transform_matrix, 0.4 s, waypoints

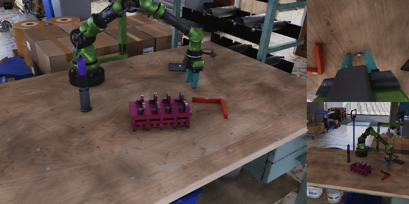R 334 377 34, 0 0 -100, -98 21 0, 40. Camera 1270 -463 631, -72 49 -49, 55 84 2
matrix: -0.207 -0.978 0.001 0.334 -0.978 0.207 0.002 0.377 -0.002 0.000 -1.000 0.034; gripper: 0.040

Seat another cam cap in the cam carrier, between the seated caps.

matrix: -0.206 -0.978 0.001 0.334 -0.978 0.206 -0.008 0.378 0.007 -0.003 -1.000 0.014
